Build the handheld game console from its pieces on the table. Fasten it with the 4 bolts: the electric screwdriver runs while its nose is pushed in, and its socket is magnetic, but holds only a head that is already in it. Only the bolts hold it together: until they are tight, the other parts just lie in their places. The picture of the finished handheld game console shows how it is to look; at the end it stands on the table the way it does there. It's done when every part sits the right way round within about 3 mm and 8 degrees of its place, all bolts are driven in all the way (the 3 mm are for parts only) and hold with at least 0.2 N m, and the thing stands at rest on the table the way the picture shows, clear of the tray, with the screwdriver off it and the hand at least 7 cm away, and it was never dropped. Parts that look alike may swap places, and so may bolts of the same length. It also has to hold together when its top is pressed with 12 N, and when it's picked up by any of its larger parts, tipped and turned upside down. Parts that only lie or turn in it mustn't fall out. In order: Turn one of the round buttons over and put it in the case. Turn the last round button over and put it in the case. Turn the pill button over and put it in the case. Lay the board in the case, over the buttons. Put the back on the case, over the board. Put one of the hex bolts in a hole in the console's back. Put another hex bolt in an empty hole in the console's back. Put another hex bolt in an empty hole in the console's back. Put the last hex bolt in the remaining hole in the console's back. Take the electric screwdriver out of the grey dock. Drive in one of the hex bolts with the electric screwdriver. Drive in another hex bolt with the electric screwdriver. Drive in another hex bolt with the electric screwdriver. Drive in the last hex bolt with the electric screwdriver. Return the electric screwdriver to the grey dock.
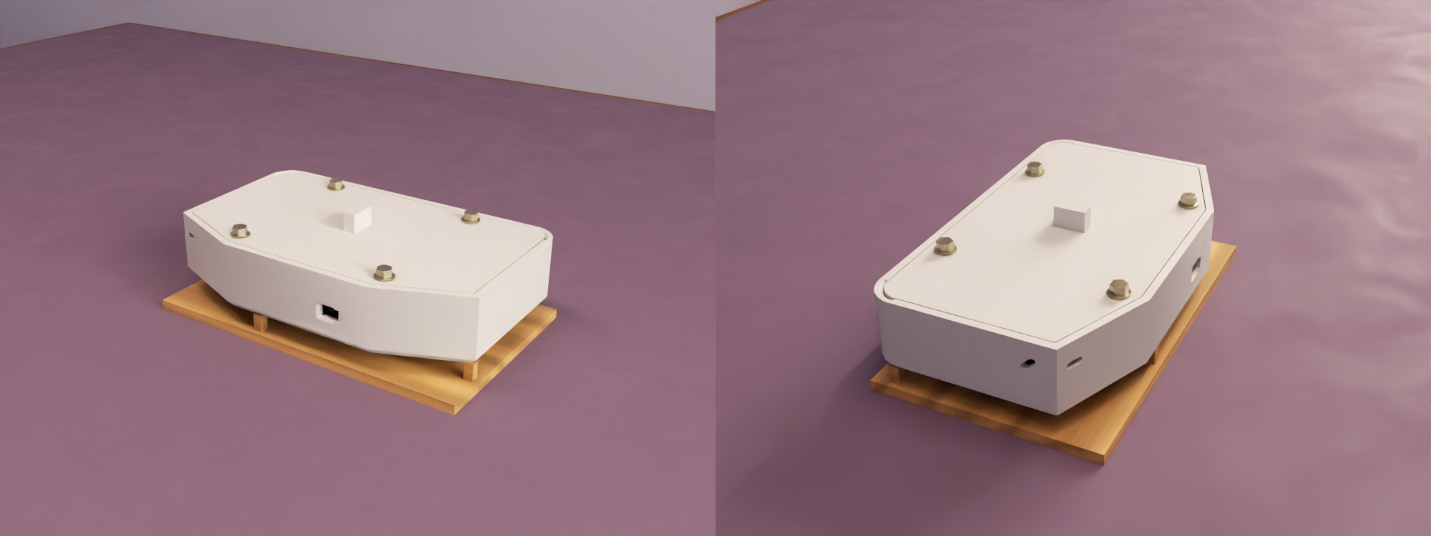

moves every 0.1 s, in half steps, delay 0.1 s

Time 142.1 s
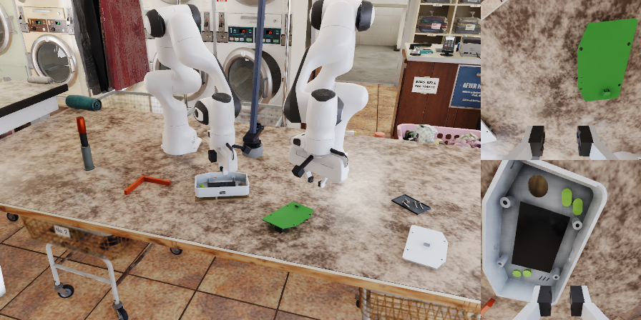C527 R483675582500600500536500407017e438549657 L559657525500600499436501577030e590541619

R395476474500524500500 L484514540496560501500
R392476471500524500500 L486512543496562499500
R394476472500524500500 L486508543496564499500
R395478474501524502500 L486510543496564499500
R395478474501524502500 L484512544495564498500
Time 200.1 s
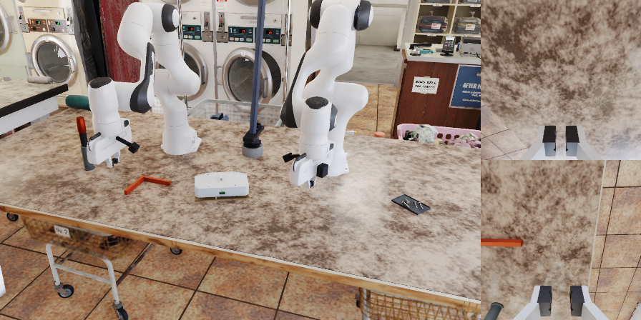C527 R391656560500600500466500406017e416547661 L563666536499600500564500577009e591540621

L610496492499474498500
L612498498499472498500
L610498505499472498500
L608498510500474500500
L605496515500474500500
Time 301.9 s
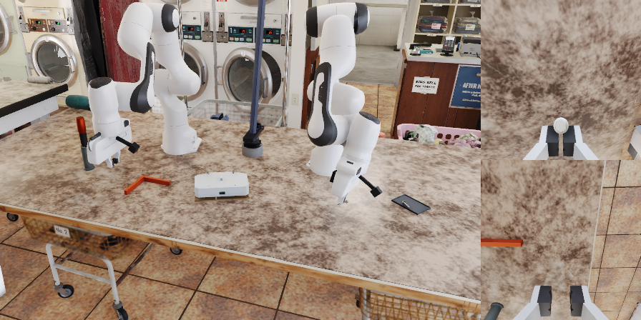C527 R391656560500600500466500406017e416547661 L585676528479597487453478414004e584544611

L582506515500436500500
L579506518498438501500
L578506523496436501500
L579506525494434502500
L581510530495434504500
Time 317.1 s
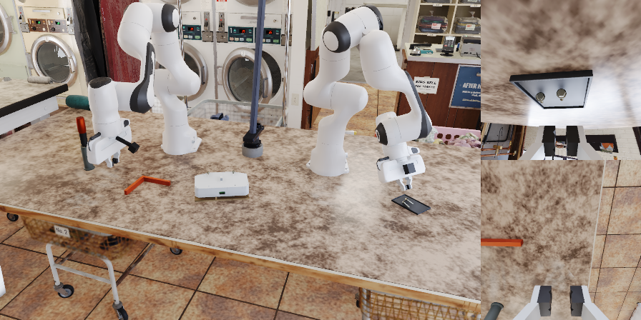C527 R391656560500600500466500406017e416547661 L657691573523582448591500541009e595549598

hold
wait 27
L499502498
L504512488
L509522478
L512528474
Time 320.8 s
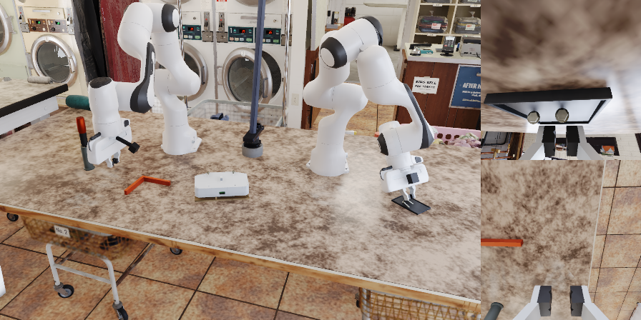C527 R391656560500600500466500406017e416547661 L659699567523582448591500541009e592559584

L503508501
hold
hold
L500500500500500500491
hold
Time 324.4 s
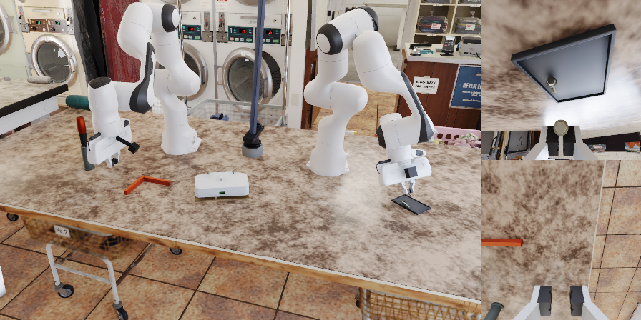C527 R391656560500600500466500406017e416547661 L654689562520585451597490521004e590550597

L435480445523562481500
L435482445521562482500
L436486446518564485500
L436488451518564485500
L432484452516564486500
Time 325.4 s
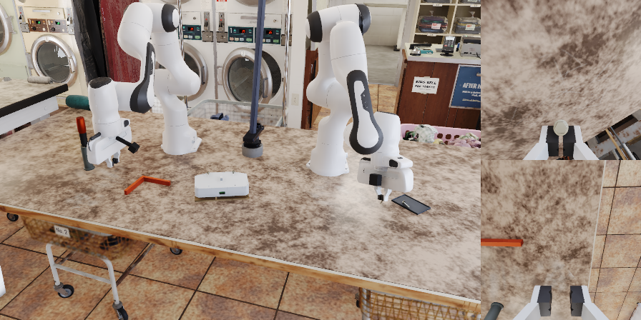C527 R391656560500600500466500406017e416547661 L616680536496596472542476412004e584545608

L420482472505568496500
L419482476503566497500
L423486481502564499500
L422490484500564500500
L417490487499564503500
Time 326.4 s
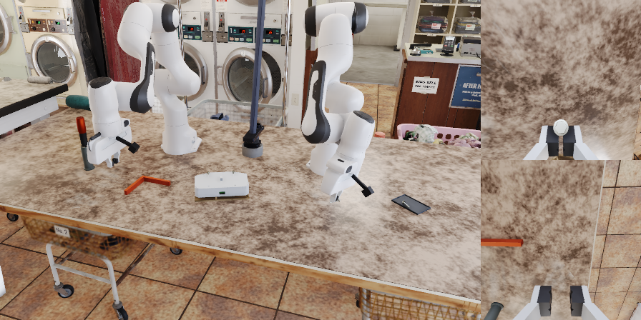C527 R391656560500600500466500406017e416547661 L572674527474596492429475434004e582544613

L405488509489566510500
L406490510490566512500
L411490513490562512500e477504502
L415492518488558513500
L414492522486558516500
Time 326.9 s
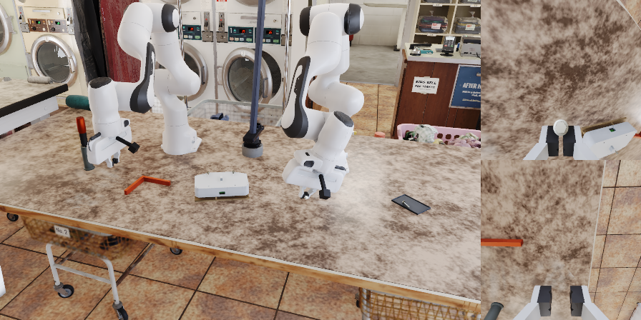C527 R391656560500600500466500406017e416547661 L547671530463593503408464489004e578544613

L412494527485560516500
L410492533483562517500
L409494537481562519500
L411494541480560522500
L412494544478560523500
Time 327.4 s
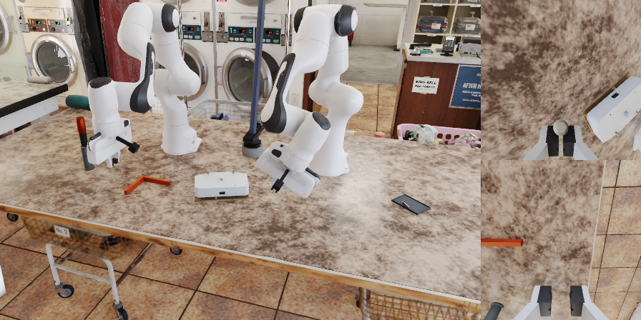C527 R391656560500600500466500406017e416547661 L523669539453587513425453546004e573545614

L413492548475560524500
L415494552475558526500
L416498556473556527500
L417498560474556528500
L416498567472554529500
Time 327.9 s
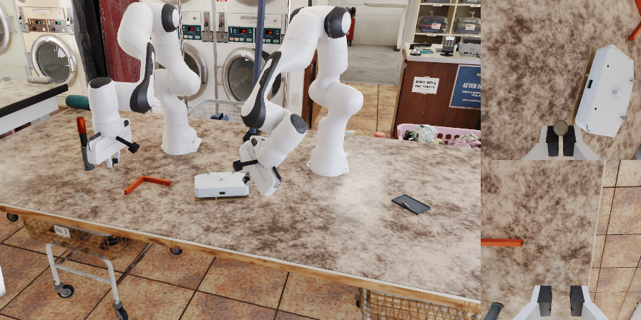C527 R391656560500600500466500406017e416547661 L502668551444580521467456583004e570546615

L414498569470552530500e473506514
L416496568469550532500
L423496564469548532500
L432500559472542529500
L441508555477534525500
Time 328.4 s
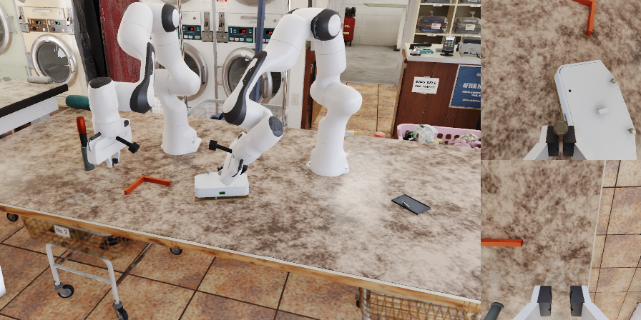C527 R391656560500600500466500406017e416547661 L478667570435569530527483595004e562549618

L459524540483524519500
L475540526488516513500
L491550512494508506500
L499550504
L503544501500500500500
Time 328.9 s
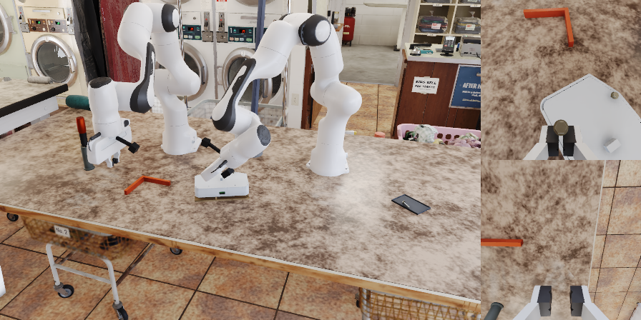C527 R391656560500600500466500406017e416547661 L470676579432565534544499590004e554554616

L500532500
L501516497
hold
hold
hold
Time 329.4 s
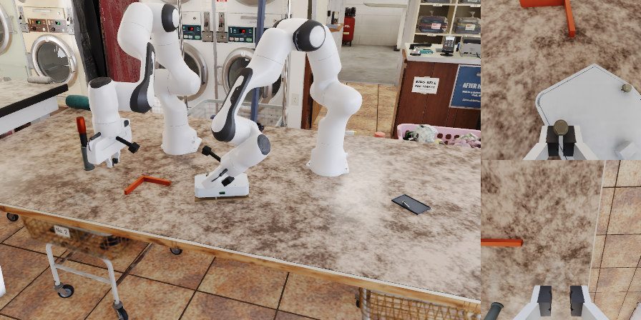C527 R391656560500600500466500406017e416547661 L470682579432565534544499590004e552556614

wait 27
L500502500
L503508501
L504514501501498502500
L504516499
L504512499
L502508499
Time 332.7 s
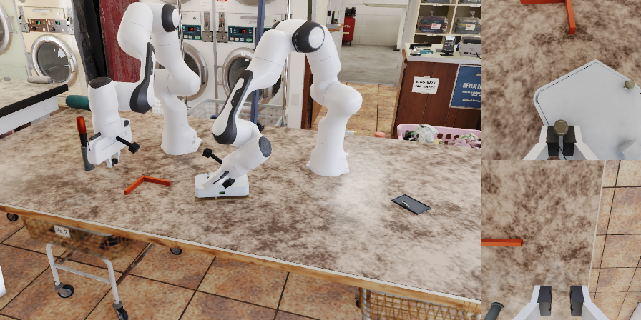C527 R391656560500600500466500406017e416547661 L471685578431564534543499590004e550558613

L502506499
L502504499
L504502499
L504502501
L503502501
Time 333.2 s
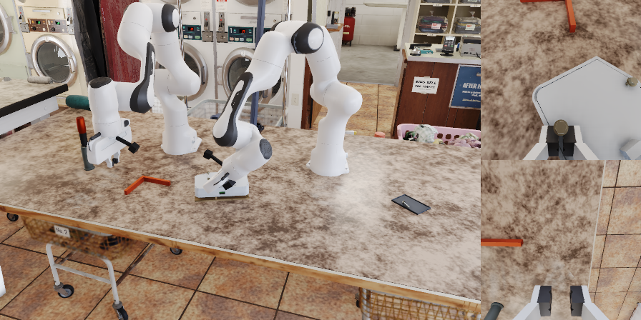C527 R391656560500600500466500406017e416547661 L471685578431564534543500590004e550558613

L501502502
L499502503
hold
L498502501
L497500499
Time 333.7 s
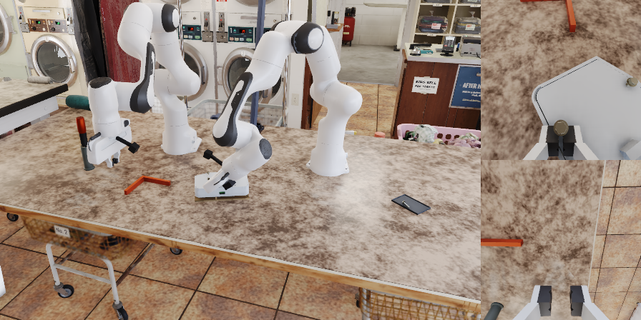C527 R391656560500600500466500406017e416547661 L471686579431564533543500590004e550558613

L497498497
L499498496
L501500496
L502500495
L503500497
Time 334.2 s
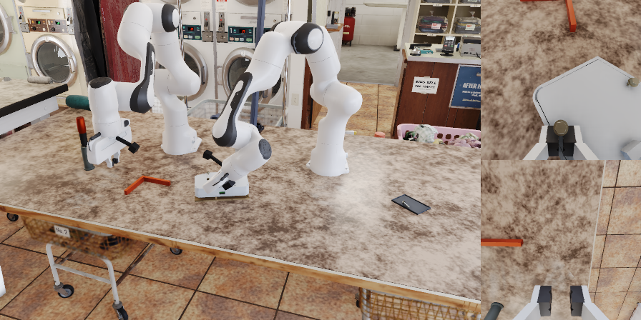C527 R391656560500600500466500406017e416547661 L471686578431564534543499590004e550558613

L504502499
hold
L502504499
L500504500
hold
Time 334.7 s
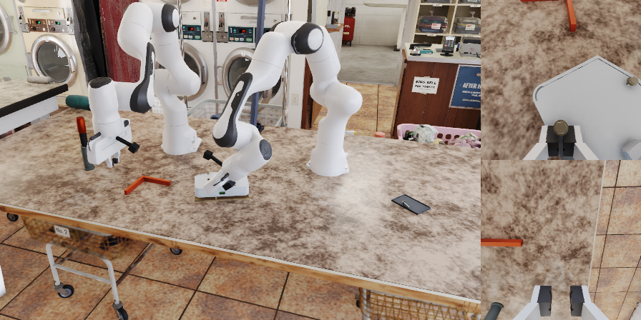C527 R391656560500600500466500406017e416547661 L471686578431564534543499590004e550558612

hold
hold
hold
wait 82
L500502500
L500504500500500500514
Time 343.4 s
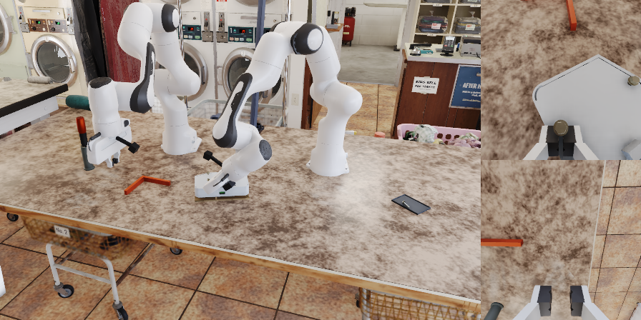C527 R391656560500600500466500406017e416547661 L471686578431564534543499590004e549558613

L500504500500500500508
hold
hold
L502498499
L509490497
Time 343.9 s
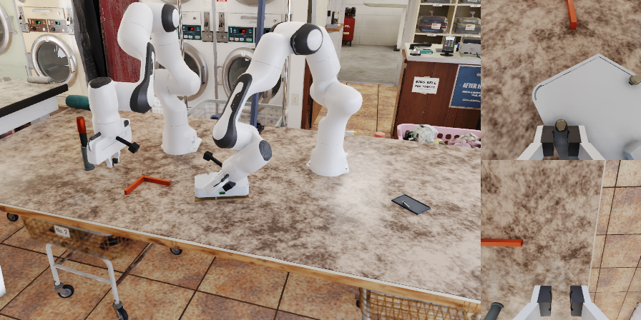C527 R391656560500600500466500406017e416547661 L471687578431564534543499590012e549559612

L516480492
L517464489
L520450491
L519436489
L524432485503496497503
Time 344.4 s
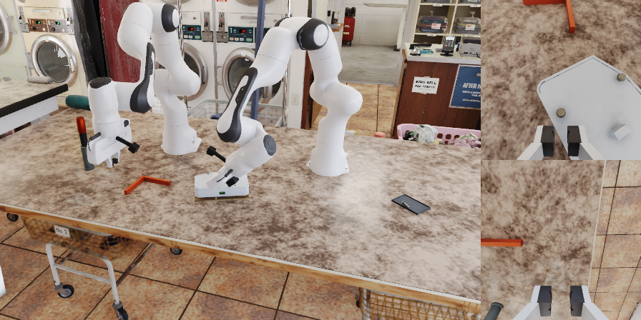C527 R391656560500600500466500406017e416547661 L475680576431564533543500590012e555554614

L530442472511486490500
L539458456519476482500
L552478437525464474497
L558488424530456470500
L561492416533450469500
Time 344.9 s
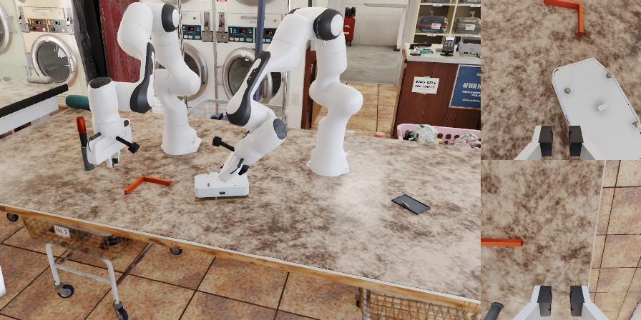C527 R391656560500600500466500406017e416547661 L486666565434570529521480596010e567547616

L563490416532448470500
L566492417530446470500e508500493
L568494418530446472500
L568496424529444475500
L570494430527442475500
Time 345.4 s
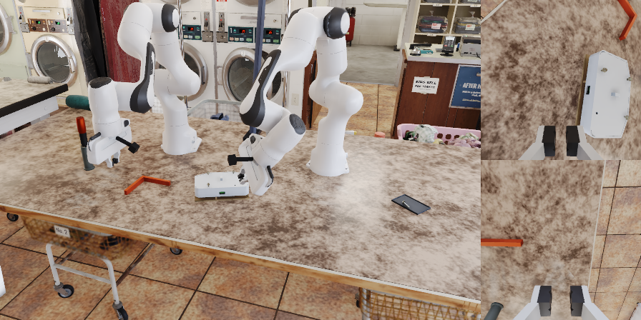C527 R391656560500600500466500406017e416547661 L504664542442579520466454582009e570547613

L571494438525442476500
L578496440523440477500
L586500444522438479500
L592500450520438480500
L593502458521438482500
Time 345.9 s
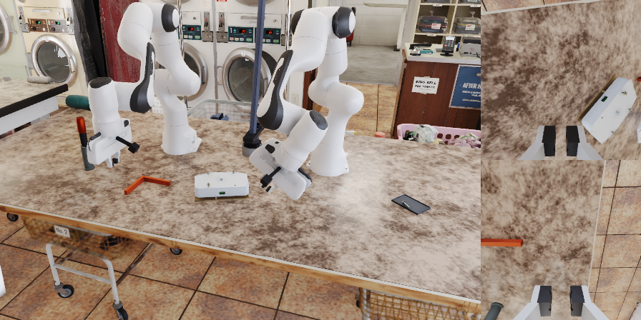C527 R391656560500600500466500406017e416547661 L525664526452587509421452537009e574546611

L588502462517438483500
L584500468516442486500e509498501
L582496473515444488500
L587498475513442489500
L592500478513438489500
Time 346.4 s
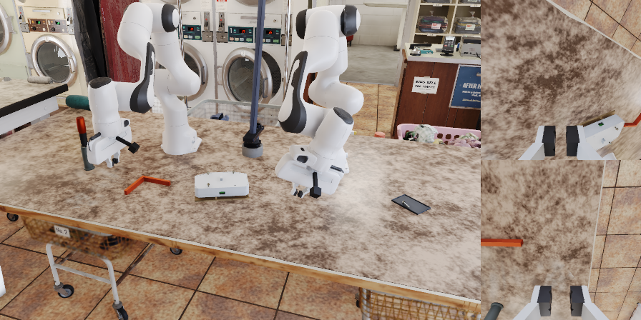C527 R391656560500600500466500406017e416547661 L548663517461592499410462481009e578545611

L594502483511434490500
L595502491510432492500
L599504498509432495500
L605506503509432495500
L600510506507432495500
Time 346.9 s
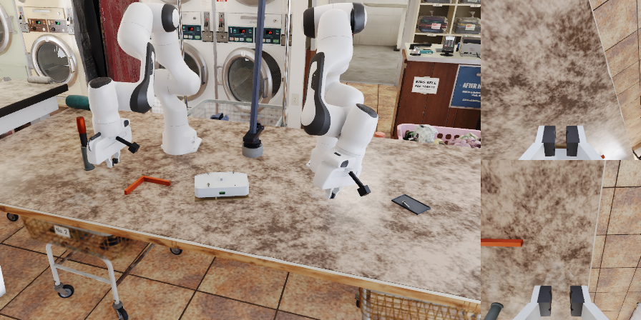C527 R391656560500600500466500406017e416547661 L575664514472595488437472427009e584544612

L593512511503434497500
L589514517502436499500e508498504
L588512519501438502500
L584510521501438502500
L582508526499436503500
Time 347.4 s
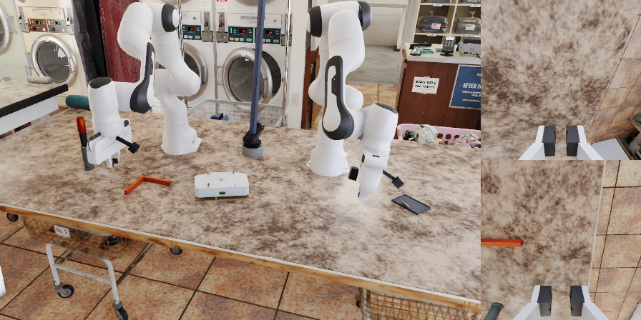C527 R391656560500600500466500406017e416547661 L599667518482596477491475404009e588543613

R500500500 L580506533498434505500
L580506539496434506500
L578510544495434508500
L575514549493434509500
L572516553491434512500
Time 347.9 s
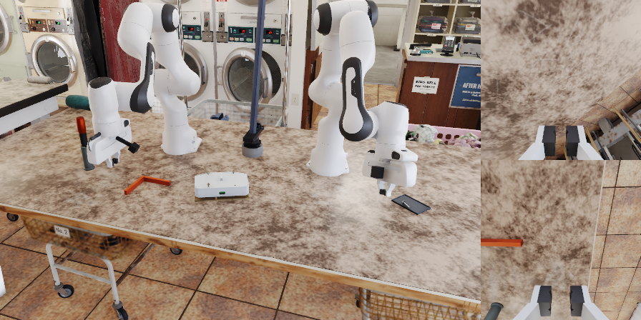C527 R391656560500600500466500406017e416547661 L618669527493594467545474415009e594542615

L569518556490434514500
L564518560488434515500
L559518564488434515500
L555520570487436517500
L552522575484438521500
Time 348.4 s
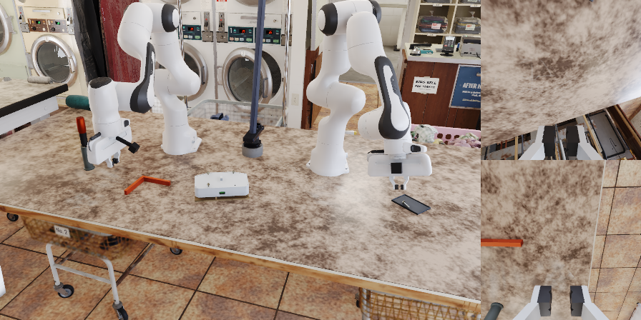C527 R391656560500600500466500406017e416547661 L638673544506589456591477466009e597542614

L551522577482438521500
L550520575480440522500
L543526565482448521500
L534534554485460518500e484506472
L523544534490474512500
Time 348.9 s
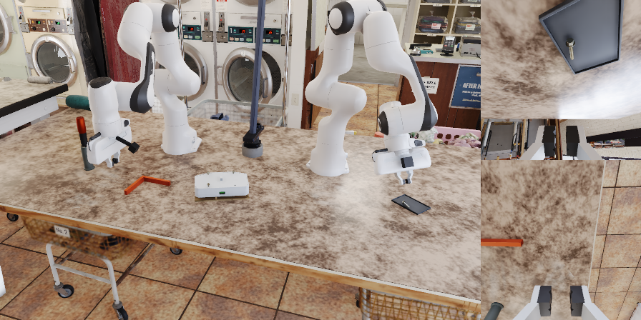C527 R391656560500600500466500406017e416547661 L649679561515584447598493517009e604541618

R500500500 L513552519494486506500
L503550508
L499536503
R500500500 L499518498
hold
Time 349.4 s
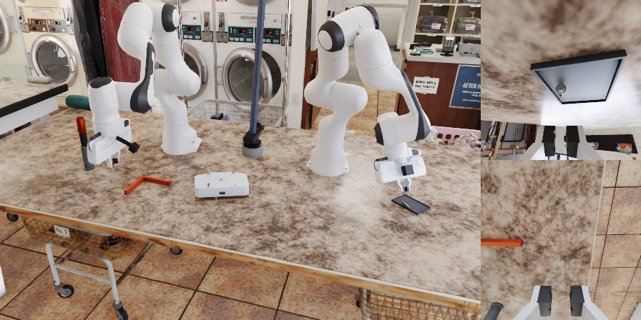C527 R391656560500600500466500406017e416547661 L653691567517582445595500530009e592549598

L500500500
hold
R500500500
L500500500
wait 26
L502506495500498500500
L505516485
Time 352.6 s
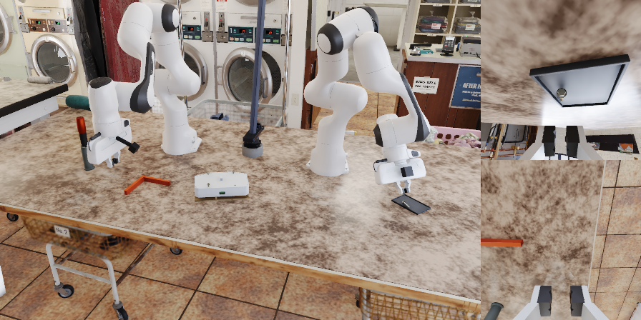C527 R391656560500600500466500406017e416547661 L653692566517582445595500530009e590551596

L507524478
L508524476
L508522482
L504516488
L501514496
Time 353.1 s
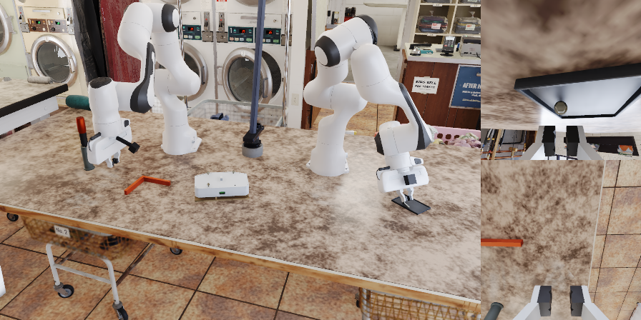C527 R391656560500600500466500406017e416547661 L654698562517582446595500531009e588558586

L499512498
L501512502
L503508503
L505504502
L507502502
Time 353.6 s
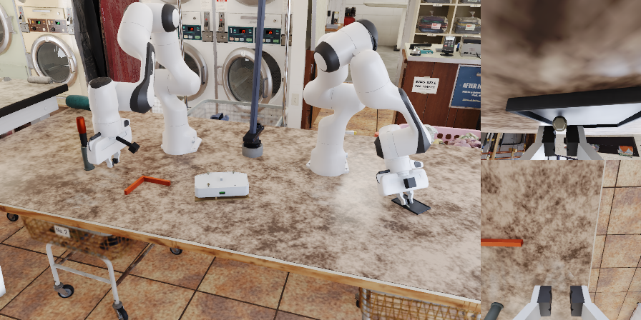C527 R391656560500600500466500406017e416547661 L655700562517582446595500531010e587560583

hold
L503506501
L500506500
L500504500500500500491
L501502497
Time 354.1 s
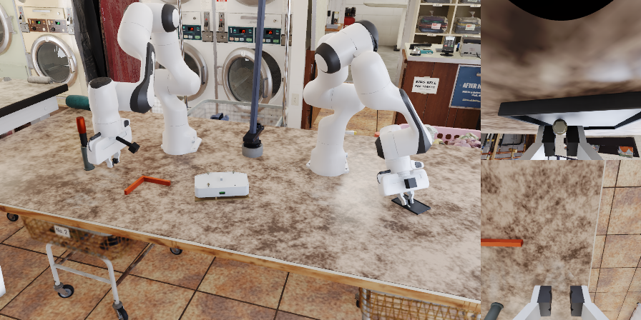C527 R391656560500600500466500406017e416547661 L656701562517582446595500531007e588561582

L500502500500500500503
hold
hold
hold
hold
hold
hold
hold
hold
hold
hold
hold
L500500500
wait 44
L500500500500500500490
hold
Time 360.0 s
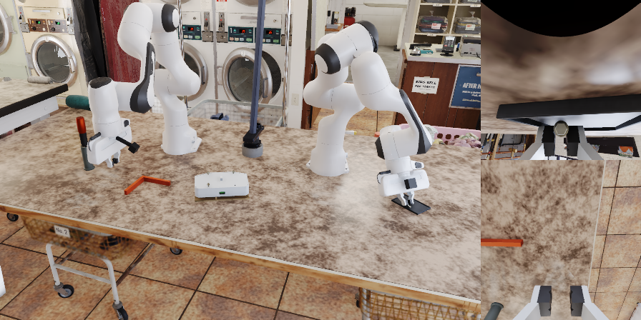C527 R391656560500600500466500406017e416547661 L656701562517582446595500531010e587561582

hold
hold
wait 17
L500490500
L503474501
L499460496502502499500
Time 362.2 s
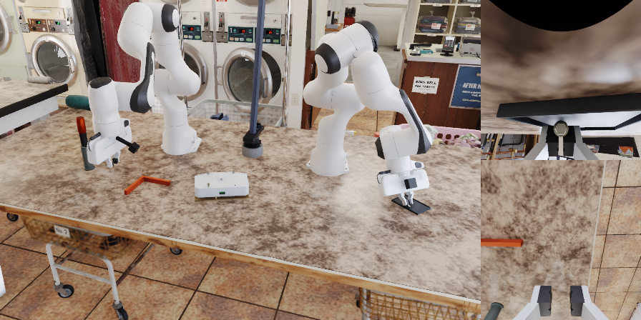C527 R391656560500600500466500406017e416547661 L656699562517582445595500531004e588559585

L492452490503508497500
L481456477506518494500
L471468461509530488500
L459476447514542484500
L449474440515552482500
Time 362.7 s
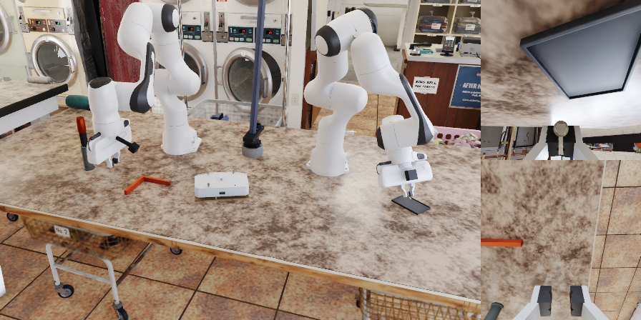C527 R391656560500600500466500406017e416547661 L651689556514584447599493514004e588551596

L440472434514558480500
L437474431513562478500
L437476431512564479500
L434474435510566481500e483494517
L432476440508566482500
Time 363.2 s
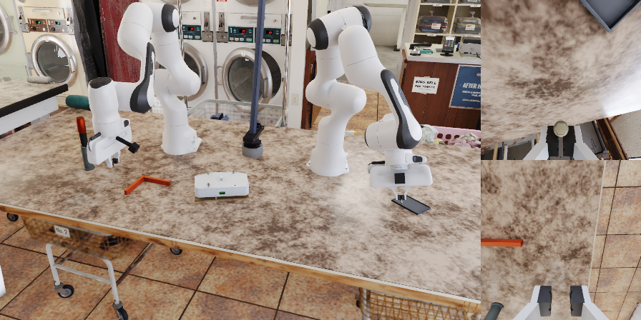C527 R391656560500600500466500406017e416547661 L635682539502589454587476457004e583548602

L427480444507564483500
L424482449505564485500
L421480456503566486500
L416478462500568487500
L413476465498568488500
